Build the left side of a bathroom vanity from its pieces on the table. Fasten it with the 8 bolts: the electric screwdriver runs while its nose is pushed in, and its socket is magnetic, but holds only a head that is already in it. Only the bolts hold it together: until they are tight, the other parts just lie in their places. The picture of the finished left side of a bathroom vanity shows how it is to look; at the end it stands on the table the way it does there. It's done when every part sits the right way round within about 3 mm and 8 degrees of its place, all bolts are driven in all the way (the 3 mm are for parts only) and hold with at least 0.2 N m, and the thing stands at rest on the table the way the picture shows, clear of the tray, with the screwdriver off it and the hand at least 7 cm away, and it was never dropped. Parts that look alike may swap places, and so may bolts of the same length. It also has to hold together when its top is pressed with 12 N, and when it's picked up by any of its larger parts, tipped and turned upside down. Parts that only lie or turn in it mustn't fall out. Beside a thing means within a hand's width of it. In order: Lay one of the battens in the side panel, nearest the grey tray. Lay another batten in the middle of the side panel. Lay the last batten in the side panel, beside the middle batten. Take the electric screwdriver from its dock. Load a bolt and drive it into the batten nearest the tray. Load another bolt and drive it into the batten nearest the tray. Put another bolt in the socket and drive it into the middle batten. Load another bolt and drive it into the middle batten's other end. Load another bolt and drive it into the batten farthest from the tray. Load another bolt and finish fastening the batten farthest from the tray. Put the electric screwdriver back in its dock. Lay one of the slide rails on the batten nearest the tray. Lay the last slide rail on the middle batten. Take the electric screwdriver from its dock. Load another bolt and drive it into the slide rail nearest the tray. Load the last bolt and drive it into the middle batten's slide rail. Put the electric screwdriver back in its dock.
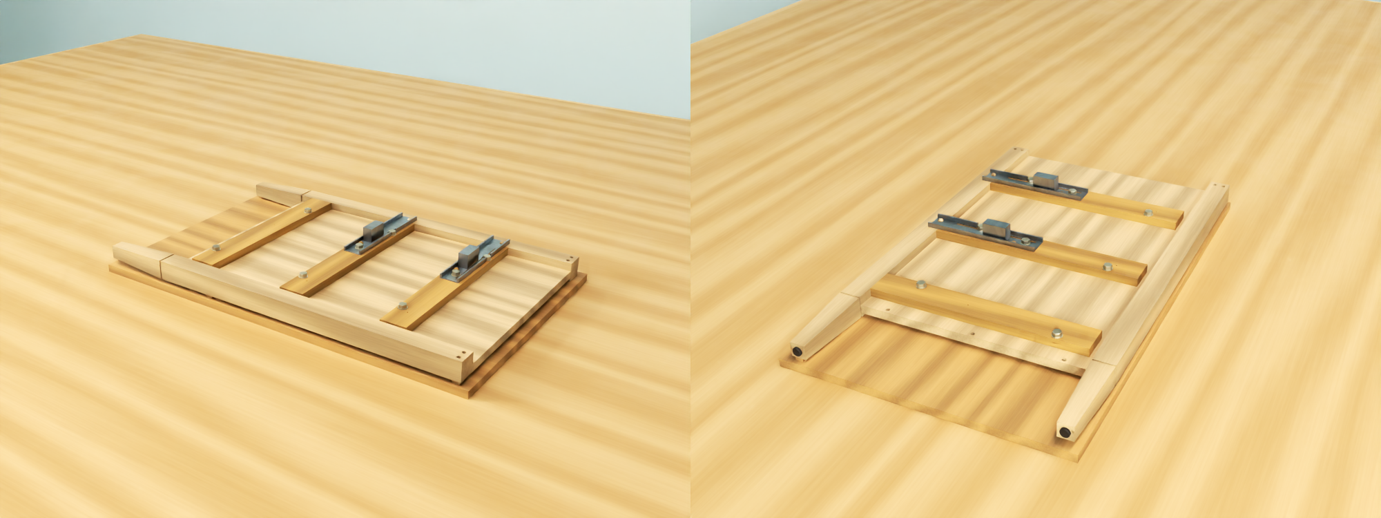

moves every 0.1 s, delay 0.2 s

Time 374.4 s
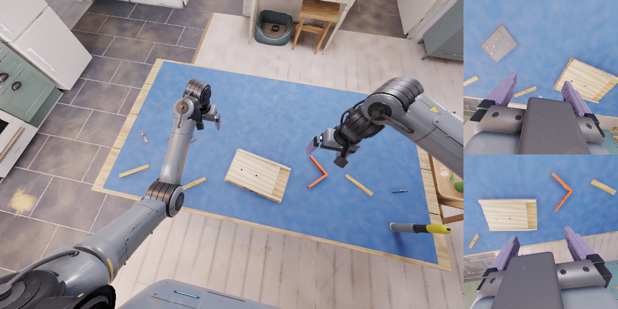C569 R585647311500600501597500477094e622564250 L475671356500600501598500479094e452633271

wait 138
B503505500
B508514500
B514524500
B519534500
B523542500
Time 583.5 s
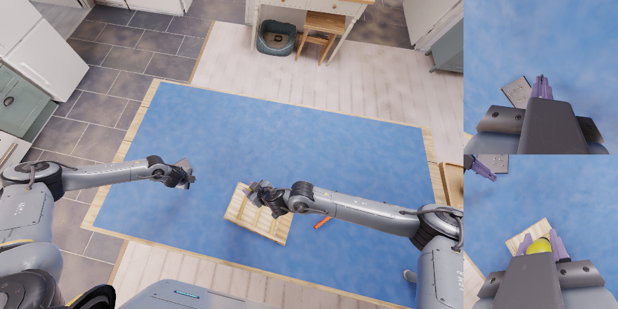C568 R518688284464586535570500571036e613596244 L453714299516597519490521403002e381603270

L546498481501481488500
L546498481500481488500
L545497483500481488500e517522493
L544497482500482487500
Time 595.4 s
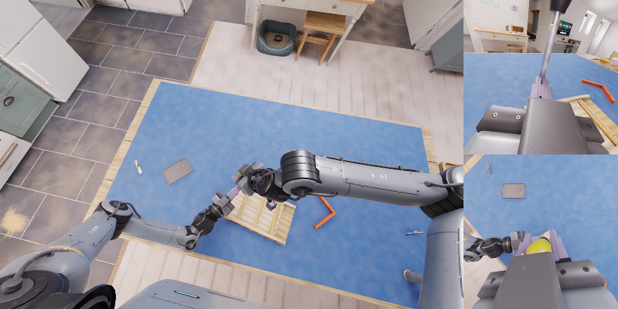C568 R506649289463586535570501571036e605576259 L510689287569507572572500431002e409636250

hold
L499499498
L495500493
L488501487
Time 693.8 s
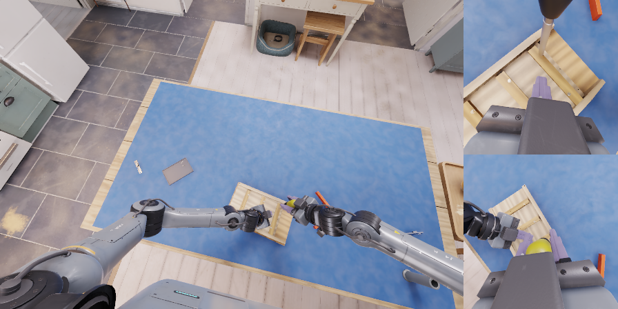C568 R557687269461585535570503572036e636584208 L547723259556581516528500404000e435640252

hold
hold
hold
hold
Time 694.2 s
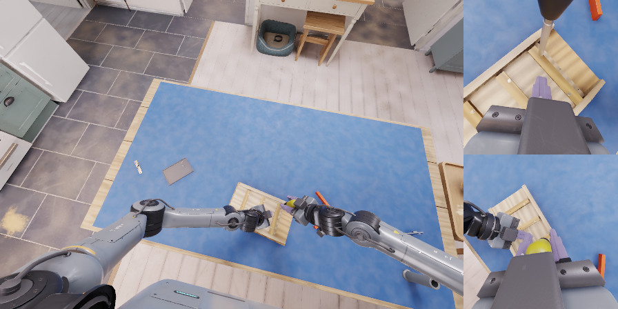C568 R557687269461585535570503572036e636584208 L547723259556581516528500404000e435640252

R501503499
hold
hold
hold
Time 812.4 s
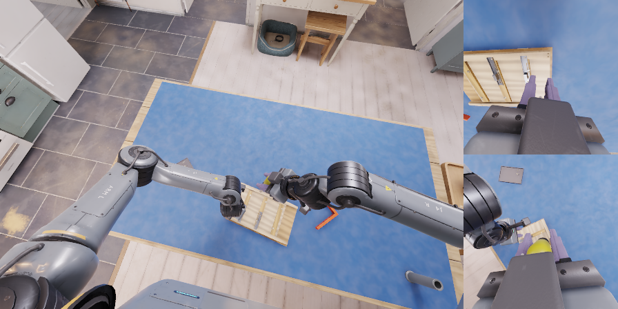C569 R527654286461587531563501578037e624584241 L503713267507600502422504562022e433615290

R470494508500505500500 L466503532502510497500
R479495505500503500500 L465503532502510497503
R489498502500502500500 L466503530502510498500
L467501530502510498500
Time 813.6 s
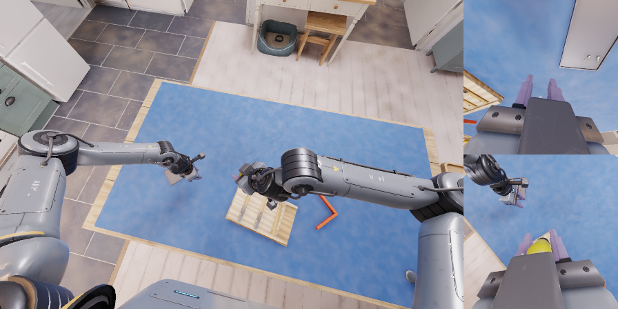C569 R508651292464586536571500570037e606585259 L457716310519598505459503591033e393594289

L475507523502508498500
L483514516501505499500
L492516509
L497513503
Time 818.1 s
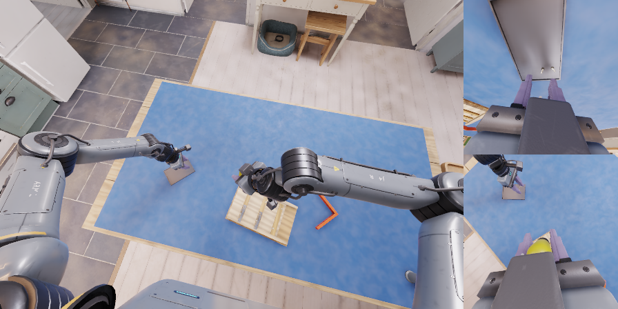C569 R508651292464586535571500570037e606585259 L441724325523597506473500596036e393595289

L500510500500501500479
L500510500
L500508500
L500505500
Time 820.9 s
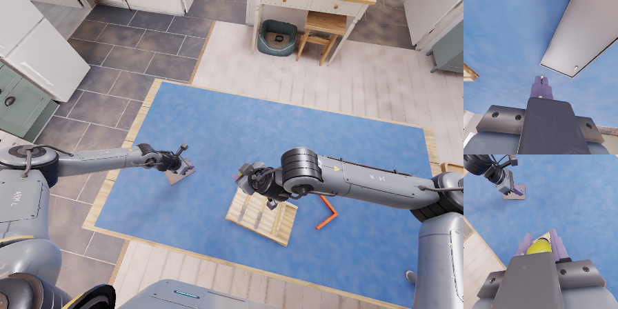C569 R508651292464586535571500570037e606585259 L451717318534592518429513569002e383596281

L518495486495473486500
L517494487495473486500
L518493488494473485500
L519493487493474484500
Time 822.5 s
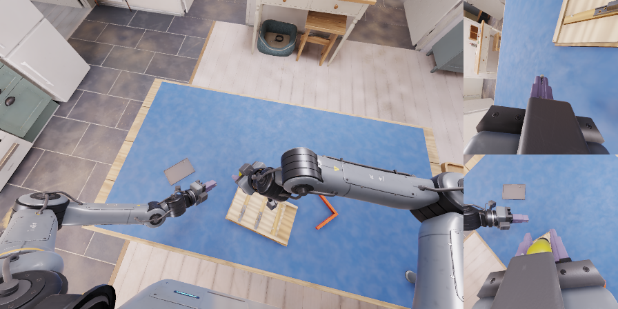C569 R508651292464586535571500570037e606585259 L482704295561559553487574434002e378617257

L517493486488484477500
L516492487488484476500
L516492486488485476500
L517493485487487475500
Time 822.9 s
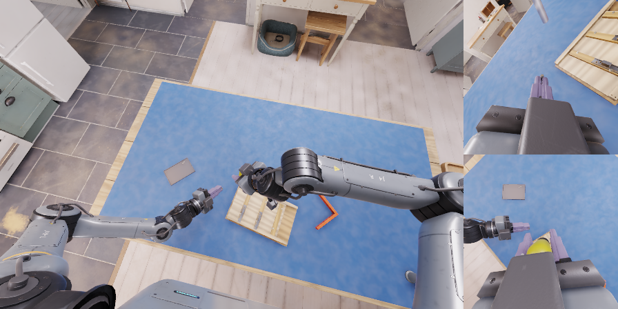C569 R508651292464586535571500570037e606585259 L489701288565547560530557424002e382625250

L517493486487488475500
L517493487487488475500e515515484
L519495493489490478500
L522497501492493483500
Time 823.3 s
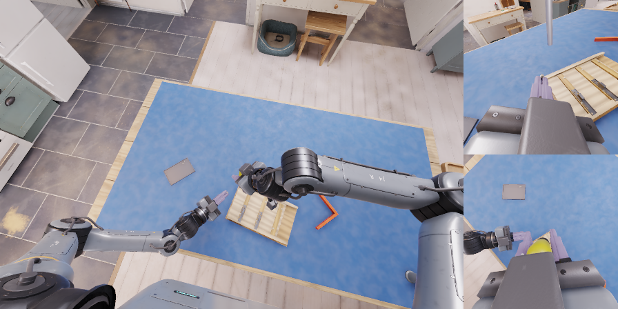C569 R508651292464586535571500570037e606585259 L496698282567534566561524425002e387632241

L524500511495496490500
L524502519497498496500
L519502520499500499500
L513501514
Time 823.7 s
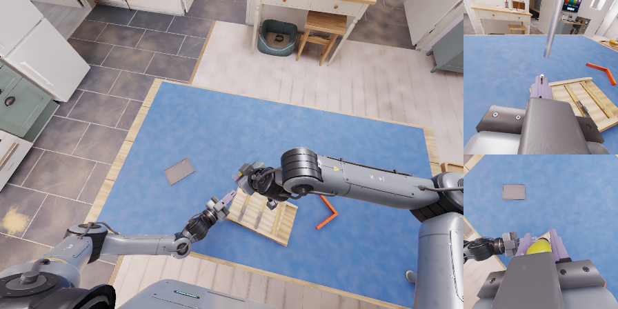C569 R508651292464586535571500570037e606585260 L506697284568526569571501430002e395638238

L506500506
L502500502
hold
hold
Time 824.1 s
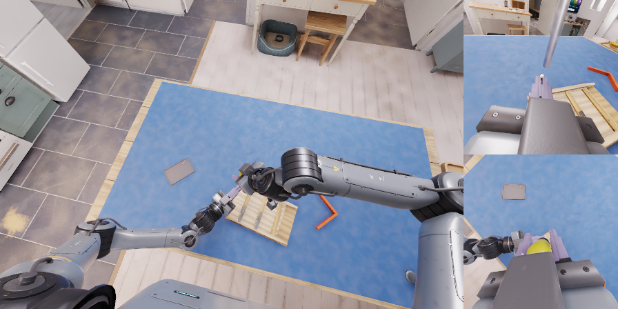C569 R508651292464586535571500570037e606585259 L511698289568526569571500430002e400640240

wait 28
L500498500
L501492498
L501489498
L500490499
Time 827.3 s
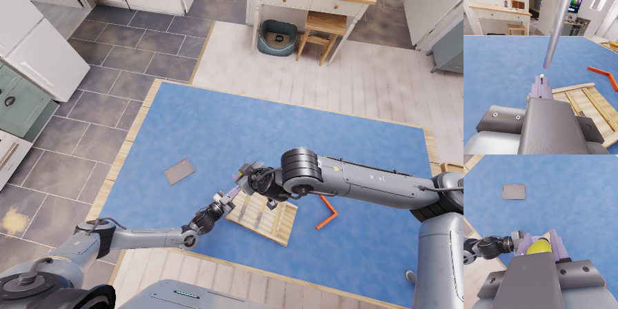C569 R508651292464586535571500570037e606585259 L511697289568526569571500430002e400640240

L500492500
L500492500
L500493501
L499494501
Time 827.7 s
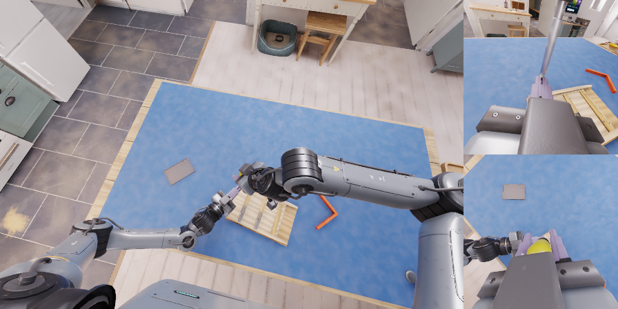C569 R508651292464586535571500570037e606585259 L511693289568527569571500430002e398639240

L500493501
L500493501e500499504
L501494501
L501496500
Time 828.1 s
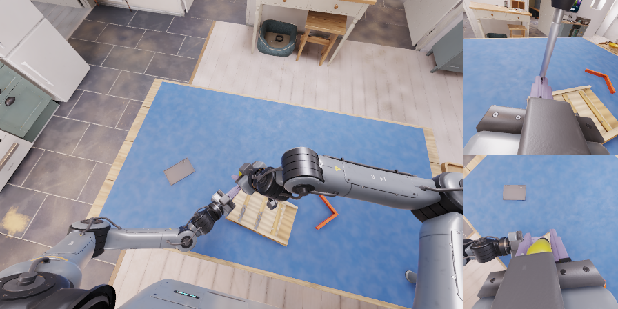C569 R508650292464586535571501570037e606585259 L511691289568528568571500430002e397638241

hold
hold
L501499500
L501503500
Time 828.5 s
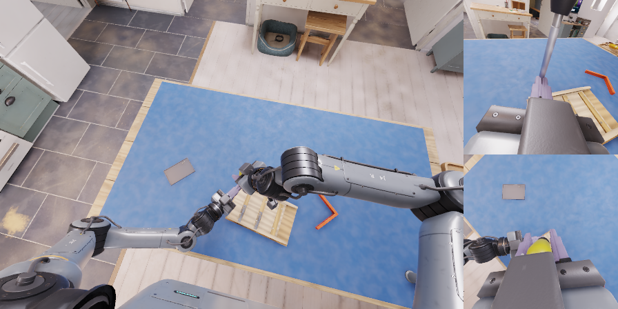C569 R508650292465587535571500570037e606584260 L511690289567527569571500430001e397638242

L501505500
hold
hold
hold
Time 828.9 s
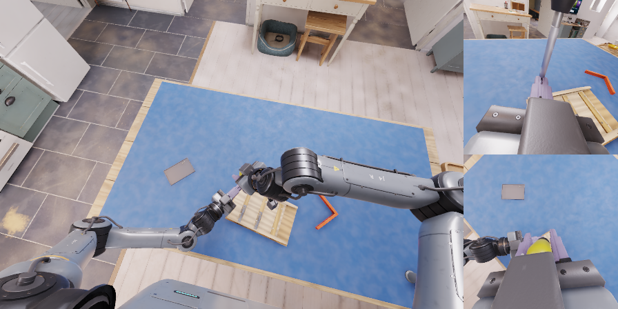C569 R508651292465587536571500570037e606585260 L511691289568526569571500430002e398638242

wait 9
L500501500500500500514
L500501500500500500512
hold
hold
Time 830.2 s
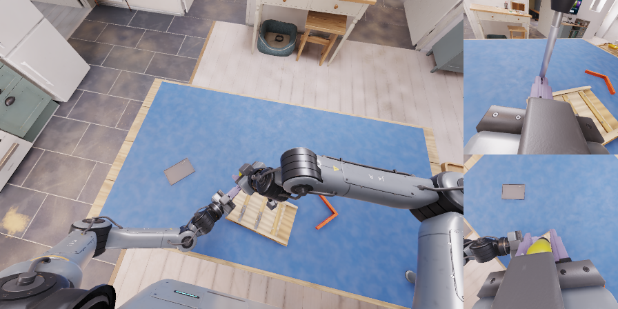C569 R508651292465587536571500570037e606585260 L511691289568526569571500430002e398638241

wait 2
L499500499
L495500495
L489500490
L482501483
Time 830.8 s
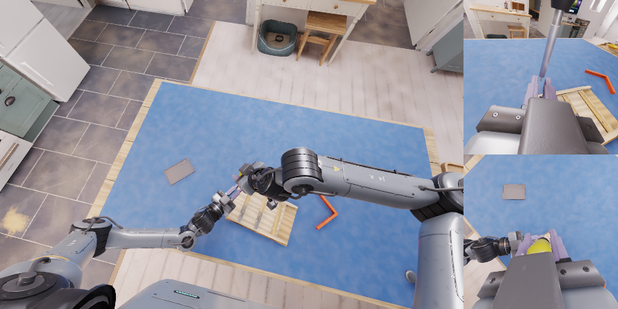C569 R508651292464586535571500570037e606585259 L511691289568526569571500430014e398638241

R501501499 L476502480500500501504
R502506495 L473504483501501505500
R503512490 L472505493502503511503
R505521484 L471508507502506518500e477480515
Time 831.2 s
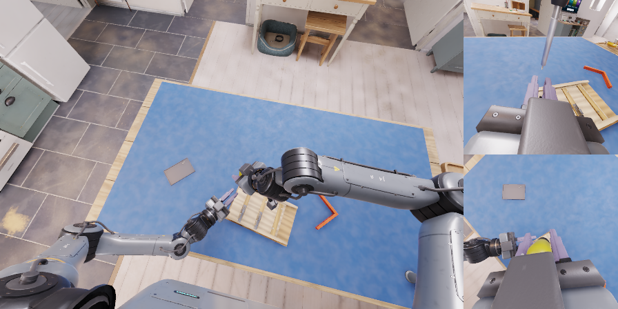C569 R508651292464586535571500570037e606585259 L503692282568527568571501430014e392636238

R507528480501500500500 L470511518503508524500
R508532477e512520480 L470513524503510527500
R509533475 L471514524502512527505
R508532477 L471512526502514526500
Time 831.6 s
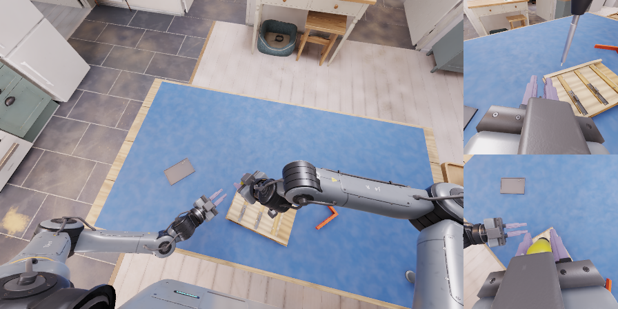C569 R510660285464586536571500570037e610592254 L490695284564542564562521425017e382628242

R506531479 L472512526501515526507
R504529485e505514483 L471512526500516526500
R503524491 L470512526499517525504
R501515497 L470512526498519523500
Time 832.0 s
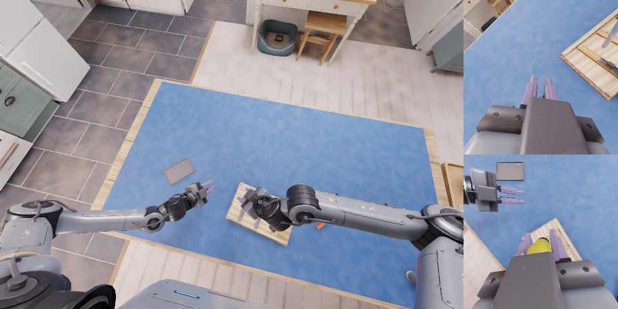C569 R513675275464586536571500570037e614601244 L478701295554564554532543416022e375616253

R501508499 L471512524497520522500e502481524
R501503500 L470512523497520522500
L469512523496521521505
L469512523494522520500
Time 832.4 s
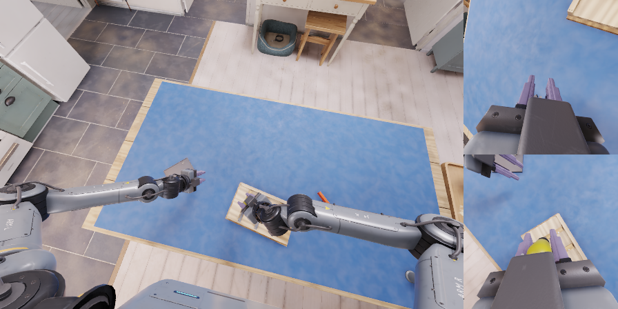C569 R514683273464586536571500570037e615604240 L465706306541583539490547412026e374607263

L469511524493523519500
L470512524492524518500
R500499500 L470512522491523517504
L471512520490522515500
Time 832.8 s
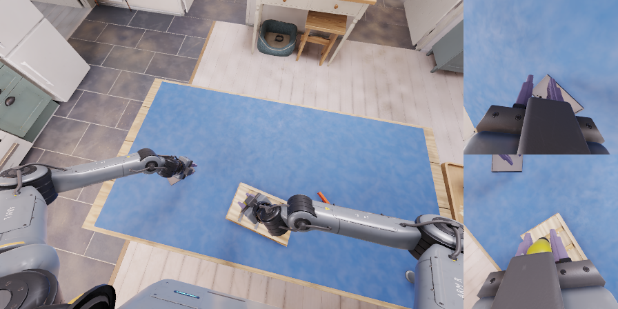C569 R514683273464586536571500570037e615604240 L451712317523595522449531420031e379603272

L473513518491520512500
L481516513493515509500
L489518508496509506500
L496515504498504502500
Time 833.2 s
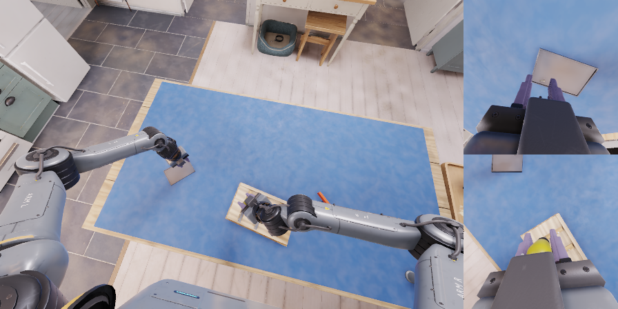C569 R514683273465586536571500570037e615604240 L438717326506600504421507440035e391603283

L498511500499501501504
L500506500
hold
hold
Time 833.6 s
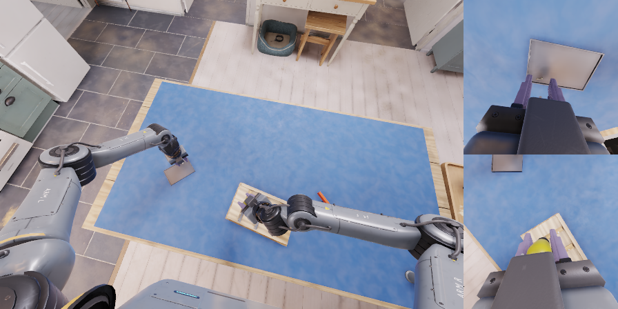C569 R514683273464586536571500570037e615604240 L435724328501600499415500447035e398606285

L499499500501500500504
L500500500501500500497
hold
hold
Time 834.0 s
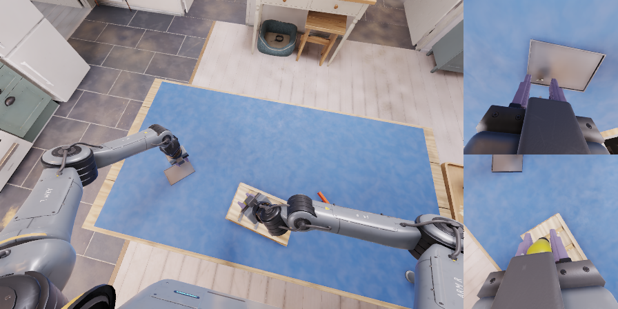C569 R514683273464586536571500570037e615604240 L436724328501600500415501447039e398606285

hold
hold
hold
hold
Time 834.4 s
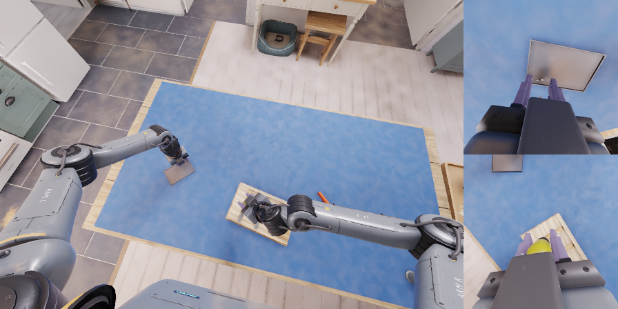C569 R514683273464586536571500570037e615604240 L436724328501600500415501447036e398606285

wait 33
R500500500 L500500500500500500493
R501502498 L500504500
R501504496 L501508500500500500486
R502504497 L502511499
R501504499 L501512499
R500503500 L500510500500499499500e507503502
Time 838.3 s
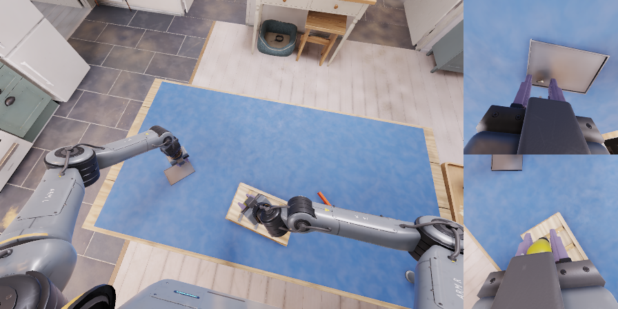C569 R514685272465586536571500570037e615605239 L436727328501600500415501447031e399607285

R500502500 L500506500500499499478
R499501502 L500502501500500500500
R499500502
R500499498
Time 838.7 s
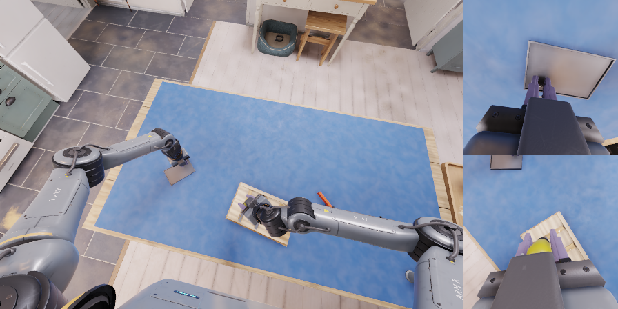C569 R514686272464586536571500570037e615605239 L436730328501600500416501446006e402609286

R502499497
R503500500
R502500503
R499499501 L500499499
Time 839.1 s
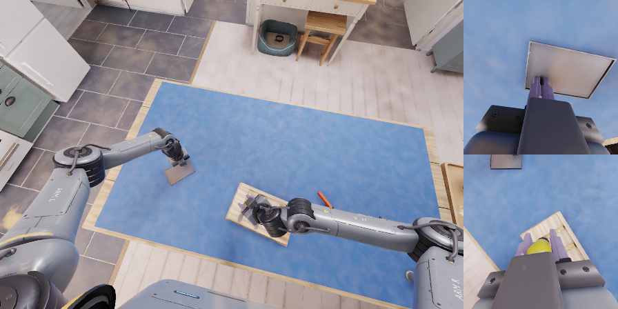C569 R514686272464586536571500570037e615606239 L436730328501600500416501446006e402609286

R497500499 L501497498
L501495495500501500500
R502501500 L502495493
L502500493500501500500
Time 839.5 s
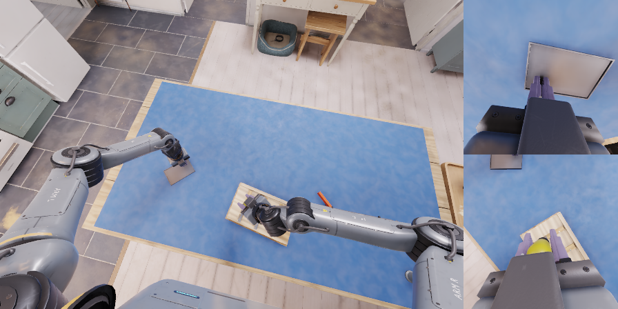C569 R514687272465586536571500570037e615606239 L436729327501600500416501446006e401609286

L503504494
L502505497500501500500
L501504500500501500517
hold
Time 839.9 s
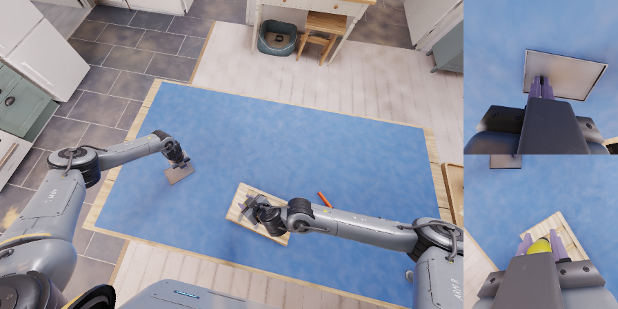C569 R514687272464586536571500570037e615606238 L437730324501600500415501447006e399608285

hold
hold
hold
hold
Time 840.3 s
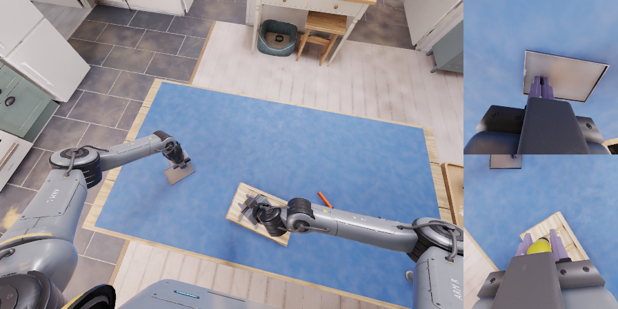C569 R514687272464586536571500570037e615606238 L437730324501600500415501448007e400609285

hold
hold
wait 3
L499498499
L499494499500500500511
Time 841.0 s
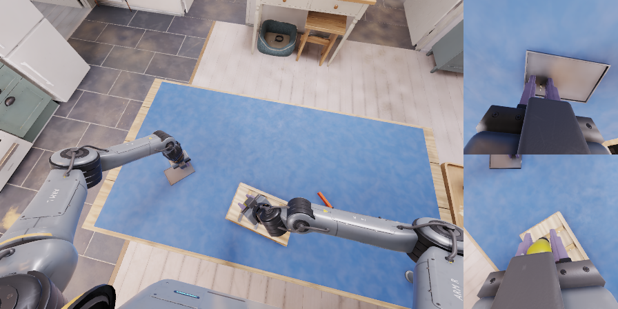C569 R514687272464586536571500570037e615606238 L437730325501600500415501448023e400609285

L501489501
L502486501500500500529
L501486500
L500487500500500500537
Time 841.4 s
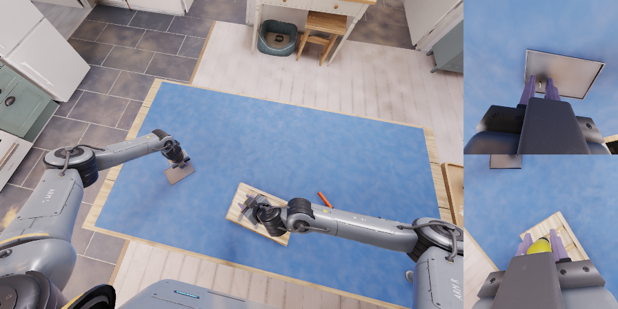C569 R514687272464586536571500570037e615606238 L437727325501600500415501448023e398607285

L501490500
L500494500
hold
L500499500
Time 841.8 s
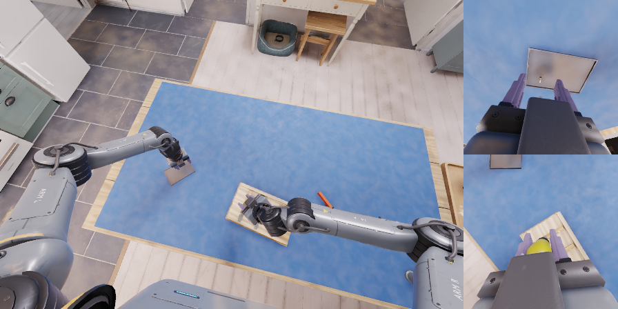C569 R514687272464586536571500570037e615606238 L437722324501600500415501448060e395605285

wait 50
L500500501500500500494
L501498501500499500500
L501496500500498500481
L500495499500497500500
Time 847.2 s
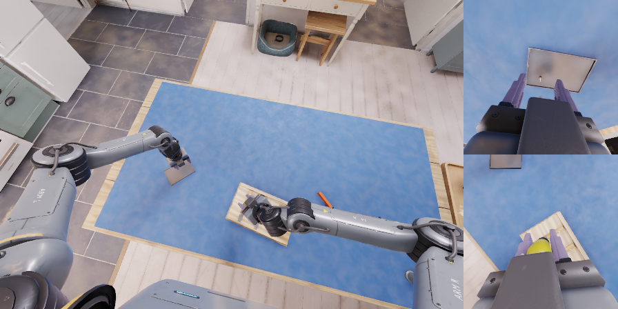C569 R514687272464586536571500570037e615606238 L437721324501600500415501448060e395604285

L500497499500496500494
L499505499
L499512499500499500500
L500512499
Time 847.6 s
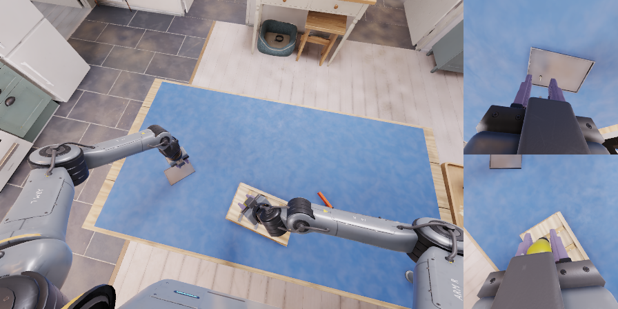C569 R514687272464586536571500570037e615606238 L438720324501600500417501444036e394604285

L501508500
L500504501
hold
hold
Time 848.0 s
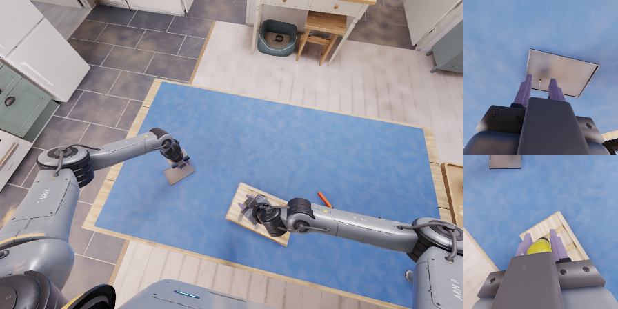C569 R514687272464586536571500570037e615606238 L437725324501600500418501443036e396606284

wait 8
L500501500500500500488
R500500500 L500504500
L500508499500500500476
R500501500 L501510499
R500502500 L501511500
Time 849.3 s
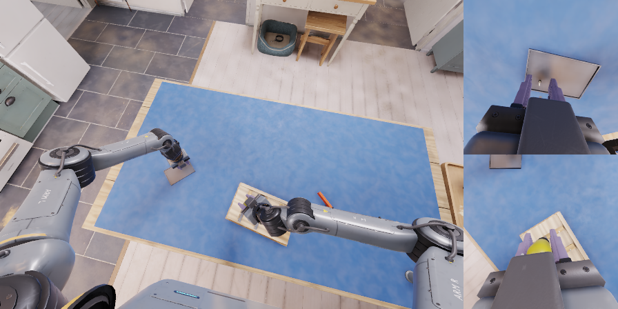C569 R514687272464586536571500570037e615606238 L437726324501600500417501444036e397607284

R500502500 L500509501
R500502500 L500506501500500500488
R500503500
R500504500
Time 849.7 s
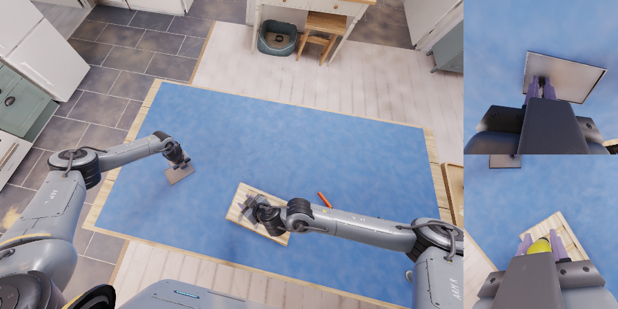C569 R514688272465586536571500570037e615606238 L437730324501600500418501443007e399609284

hold
hold
hold
L500501499
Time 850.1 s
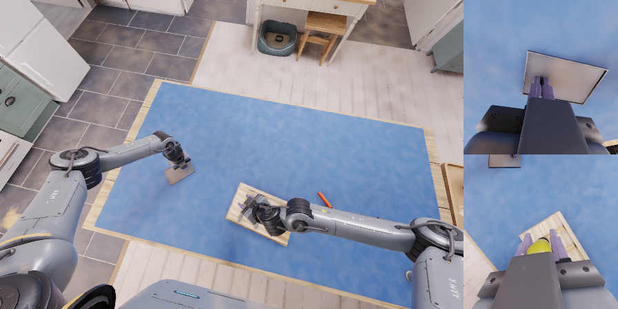C569 R514688272465586536571500570037e615607238 L437730324501600500417501444006e400610284

R501503499 L501500496
L501500494
L501500494
R500503499500500499500 L501501495500499500514
